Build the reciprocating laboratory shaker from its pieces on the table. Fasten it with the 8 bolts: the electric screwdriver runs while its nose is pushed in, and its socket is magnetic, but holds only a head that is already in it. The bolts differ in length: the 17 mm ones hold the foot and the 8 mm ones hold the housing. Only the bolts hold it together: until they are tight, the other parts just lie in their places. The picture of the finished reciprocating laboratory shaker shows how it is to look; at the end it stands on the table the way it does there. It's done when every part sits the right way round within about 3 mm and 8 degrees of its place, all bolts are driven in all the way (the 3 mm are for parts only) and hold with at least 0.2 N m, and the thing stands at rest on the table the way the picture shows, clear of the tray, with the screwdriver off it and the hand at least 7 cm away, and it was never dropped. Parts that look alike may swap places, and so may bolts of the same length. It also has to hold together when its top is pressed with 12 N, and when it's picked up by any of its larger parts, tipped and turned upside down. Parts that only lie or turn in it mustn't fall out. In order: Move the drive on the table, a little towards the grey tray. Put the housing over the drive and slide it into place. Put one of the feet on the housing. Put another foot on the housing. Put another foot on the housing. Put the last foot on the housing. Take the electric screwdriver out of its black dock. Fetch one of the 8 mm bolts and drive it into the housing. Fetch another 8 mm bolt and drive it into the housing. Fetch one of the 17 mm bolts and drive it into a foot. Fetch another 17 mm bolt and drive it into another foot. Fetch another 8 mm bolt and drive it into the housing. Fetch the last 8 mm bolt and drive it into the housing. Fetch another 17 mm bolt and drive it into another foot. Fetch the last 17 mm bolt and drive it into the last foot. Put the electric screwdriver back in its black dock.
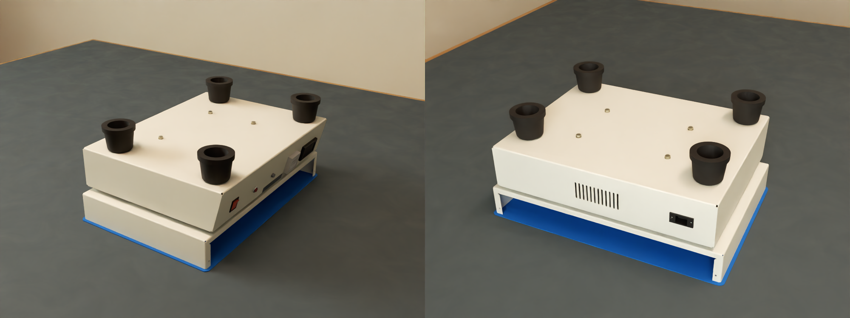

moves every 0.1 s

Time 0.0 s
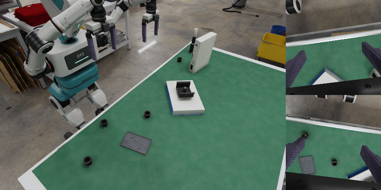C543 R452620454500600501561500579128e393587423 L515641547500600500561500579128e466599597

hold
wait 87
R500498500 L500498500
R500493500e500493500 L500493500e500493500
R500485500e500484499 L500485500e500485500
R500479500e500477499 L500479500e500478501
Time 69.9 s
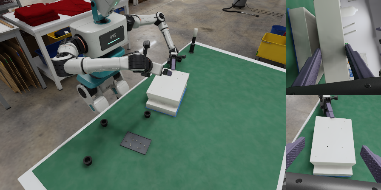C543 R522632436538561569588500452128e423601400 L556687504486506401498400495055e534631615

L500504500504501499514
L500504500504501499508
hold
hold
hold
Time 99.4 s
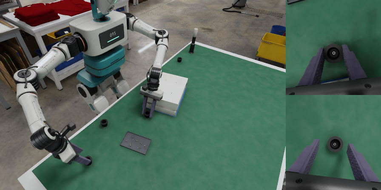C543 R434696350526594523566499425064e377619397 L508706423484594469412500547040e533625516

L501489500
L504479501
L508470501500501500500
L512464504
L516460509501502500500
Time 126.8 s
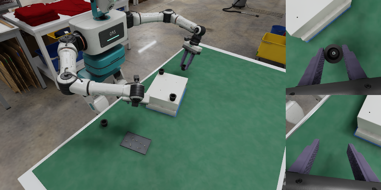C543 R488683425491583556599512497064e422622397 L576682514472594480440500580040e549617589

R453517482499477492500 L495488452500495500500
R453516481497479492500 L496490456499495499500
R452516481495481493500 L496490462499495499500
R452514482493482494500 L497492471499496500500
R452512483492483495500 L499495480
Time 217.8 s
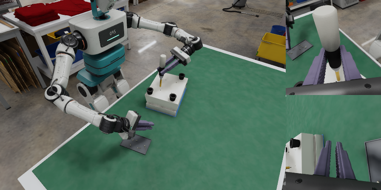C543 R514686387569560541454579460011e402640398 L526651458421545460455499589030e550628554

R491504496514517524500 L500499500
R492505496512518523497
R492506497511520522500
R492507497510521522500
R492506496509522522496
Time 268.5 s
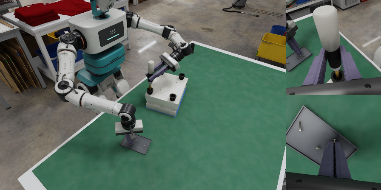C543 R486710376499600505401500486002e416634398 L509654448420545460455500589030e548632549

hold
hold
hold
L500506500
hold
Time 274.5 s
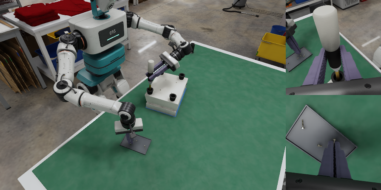C543 R486707377501600506401502483002e415632397 L509651448421546460455499589030e548631548

R508490509503487491500 L503472495
R512494512504482487500 L505477487
R515498515505478483500 L510484476500498500500
R516501517504475481500 L514492466500496500500
R517500517503474479500 L517500459500493500500
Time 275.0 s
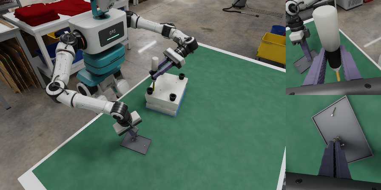C543 R494704385525595518421531448002e406634397 L515642436422546458452499588030e546624537

R518499517502475478500 L520506454499489500500
R518498517500476476500 L523510453499485500500
R518497517499476475500 L525512454499481500500
R518495516497478475500 L524511459500479500500
R519494515496479474500 L523508466500479500500
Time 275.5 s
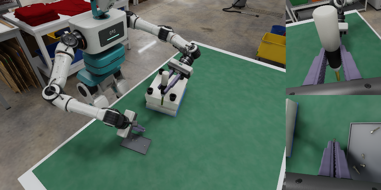C543 R504702394554577535472555421002e399641399 L527648412439546436427498568030e539624525

R521492515494481473500 L519504475499482499500
R523491515492483472500 L514501484499487499500e505499508
R524489514491485471500 L508500492499492500500
R526487512490487470500 L504499497
R530485512488491470500 L501499500500499500500
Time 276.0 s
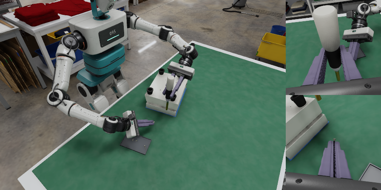C543 R518696402577547544525541412002e398653404 L532649406451545426416500555030e541624527

R533483512486495470500
R534482511485498473500
R532484509486500477500
R527487507489501482500
R519491504492502488500
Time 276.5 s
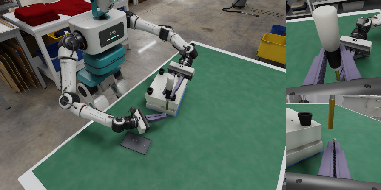C543 R534688406590521538537507408002e405666413 L532649406451546426416500555030e541624527

R511494502495502493500
hold
hold
R500500500
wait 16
R500500501500500500509
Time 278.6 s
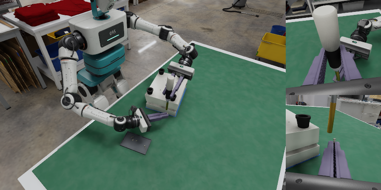C543 R537687407592517536536500407002e407668414 L532649406451546426416500555030e541624527

R499499502
R499498503
R498497504
R497496505
R497495505
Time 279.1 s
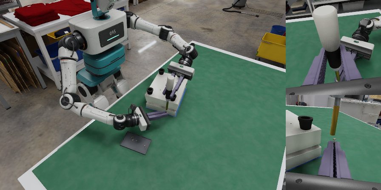C543 R536685409592517535536500407002e405668414 L532649406451546426416500555030e541624527

R498494504500500500509
R499493502
R499493501
R500493500
R500492501
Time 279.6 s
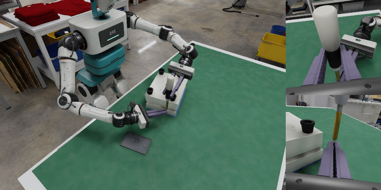C543 R535682410592518535536501407003e403666413 L532648406451545426416500555030e541624527

R500491501
R500493500
R501492500
R501493500
L500504500
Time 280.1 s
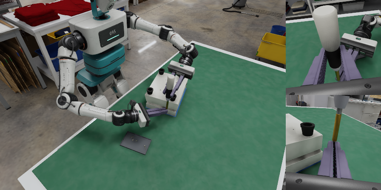C543 R535680410592519535536501407003e403665412 L532648406451545425416499555030e541623527

hold
R500500501
R500503501
R500503501
hold
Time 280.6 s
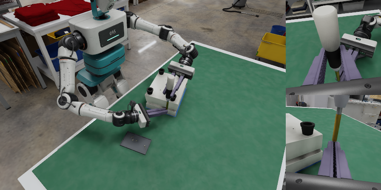C543 R535681410592518535536500407002e403666412 L532648406451546426416500555030e541623527

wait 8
R500498500
hold
R500500500
R500502500
R501505499
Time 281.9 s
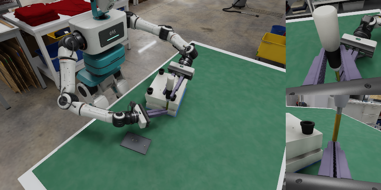C543 R535682410592517536536500407002e403666413 L532649406451546426416500555030e541624527

R501506498
R502507496
R503507495
R504505495
R502502497
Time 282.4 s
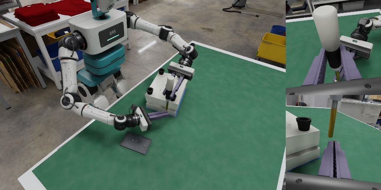C543 R537685407592517536536501407002e406667414 L532649406451546426416500555030e541624527

R501501498
hold
hold
hold
R499500500
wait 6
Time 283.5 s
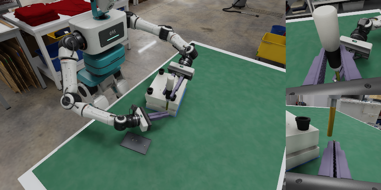C543 R537685407592517535536500407002e407667414 L532649406451546426416500555030e541624527

hold
hold
hold
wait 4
R499499502
R498499504500500499500
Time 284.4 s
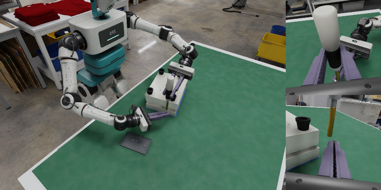C543 R537685407592517535536500407002e406667414 L532649406451546426416500555030e541624527

R496498504
R496496504500500499500
R497495504500499499500
R498494504
R499492502
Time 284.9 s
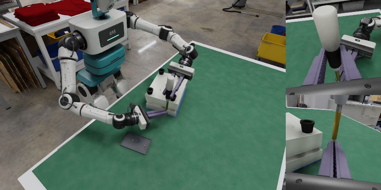C543 R535683409592516536537500407002e404667414 L532649406451546426416500555030e541624527

R499492501
R500492500
R500492500501500499500
R500492500
hold
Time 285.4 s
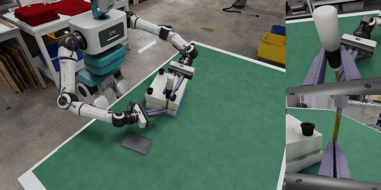C543 R535680409592517536536501407002e403666413 L532648406451545426416499555030e541623527

R501495501500500498500
R500497501
R500502501
R500504500
R500503500
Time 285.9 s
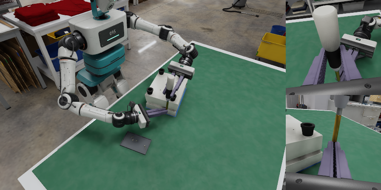C543 R535681410592515536536500407002e403667413 L532648406451545426416500555030e541623527

hold
hold
hold
hold
hold
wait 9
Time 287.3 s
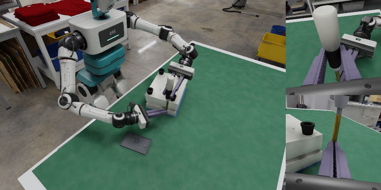C543 R535681410592515536536500407002e403667414 L532649406451545426416500555030e541624527

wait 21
R500499500500500500515
hold
hold
hold
hold
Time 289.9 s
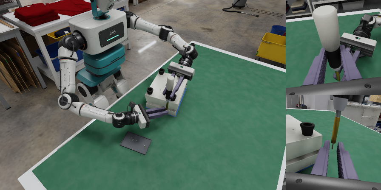C543 R535681409592515536536500407017e403667413 L532649406451546426416500555030e541624527

R498502500 L500496500
R495502499500500500497 L500493500
R491502497502500502500 L501491503
R486504497505499505500 L502489509500501500500
R482508497509499509509 L506488518499503500500
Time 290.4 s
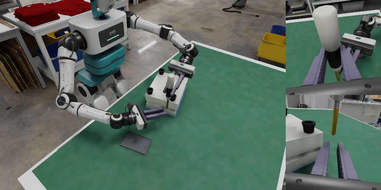C543 R531682408591517537537505407014e400666413 L533646408451546426417499555030e542622528

R480511497513499514497 L509488527499505500500
R479512496517499519500 L512490536500506500500
R478514496520500523500 L515493542500507501500
R478515495520503525500 L516496542500508501500
R478514495518506527500 L514497538500507500500
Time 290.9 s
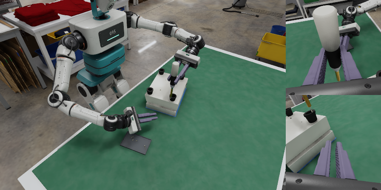C543 R520690406582537545525547415011e396656406 L540642427443545432423500564030e547622541

R478513493517509527500 L510498529500505500500
R480511492515511527500 L506499520500503500500
R481511491514513527500 L504500511500502500500
R481510490513515527500
R481509489511518527500
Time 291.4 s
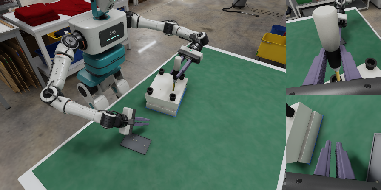C543 R508696401565563542476570433011e394645400 L543642437439546435427500568030e549623546

R483507489510519526500
R484506489509521525500
R484505488507523524500 L500499500
R485504488505524523500
R486503488505525522500e509485496
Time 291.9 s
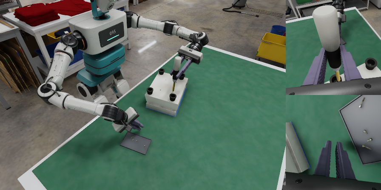C543 R500700395548582532428557461011e396636397 L543642437439546435427500568030e549623546

R488503488504526521500
R488502487502527520500
R488501486500528519500
R490500486499529518500
R491499487498529517500
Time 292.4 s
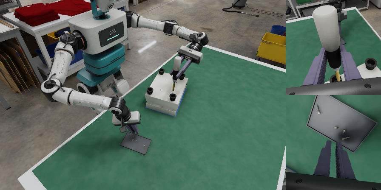C543 R493701388525595516403524509011e404630395 L543642437439546435427500568030e549622546

R492499487497529516500
R493498488496528514500
R494498490496524512500
R496498492497518509500
R497499495497512506500
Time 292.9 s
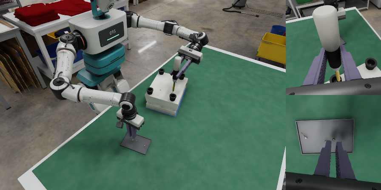C543 R489700381502600503418500557011e414628396 L543642437439546435427500568030e549622546

R498499497498507503500
hold
hold
R500500501500500500500
hold
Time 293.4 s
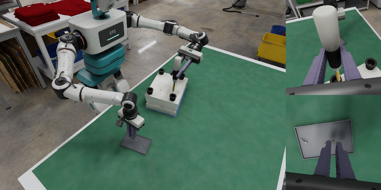C543 R488700380500600501422499562011e415628396 L543642437439546435427500568030e549622546

hold
R500500500
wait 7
L500499499
L500500496
L500502492
L500505491
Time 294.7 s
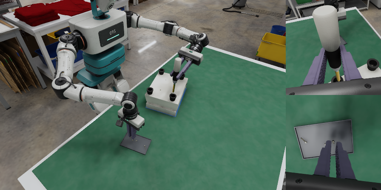C543 R488700380500600501422499562011e415628396 L543643434439546435427500569030e548622543

L500509492
L500512496
L500511499
L500508501
L500505501
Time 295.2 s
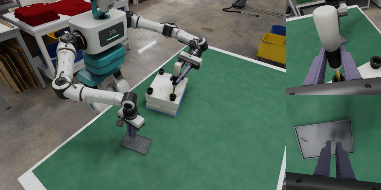C543 R488700380500600501422499562011e415628396 L543648433439546435427500568030e547625541

L500504500
L500503500
L500502500
hold
L500500500
hold
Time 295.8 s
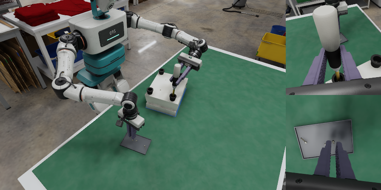C543 R488700380500600501422499562011e415628396 L543650433439546435427500568030e547626541

hold
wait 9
L499500501
L499502501
L499503502
L499504502
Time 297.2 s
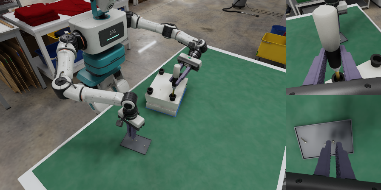C543 R488700380500600501422499562011e415628396 L543651433439546435427500568030e547626542

L499504501
L500503500
L500502500
hold
hold
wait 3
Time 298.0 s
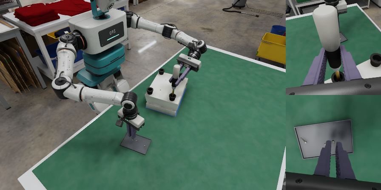C543 R488700380500600501422499562011e415628396 L543652433439545435427500568030e547627542

hold
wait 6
L500501500
L501499499
L502499499
L501500499
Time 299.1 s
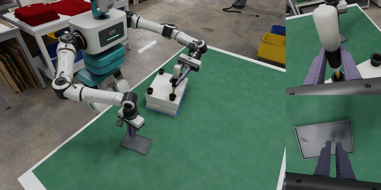C543 R488700380500600501422499562011e415628396 L543652433439546435427500568030e547627542

L501500499500500500500
L501501499
hold
L499500499
L498500500
